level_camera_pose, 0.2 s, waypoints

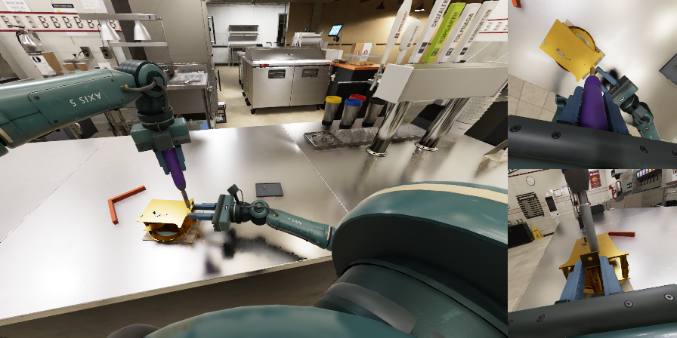R -190 444 346, -100 5 6, 6 0 100, 24. L -209 272 356, 0 100 0, 91 0 41, 30. Base. Head -34 38. Camera 526, 0 62 79, 100 0 0
R453611337400505506506500600024 L448568339500600500591500541030 B500500500 E500500

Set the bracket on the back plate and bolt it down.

R452611337400506506506500600000 L448569339500600499591500541015 E501500
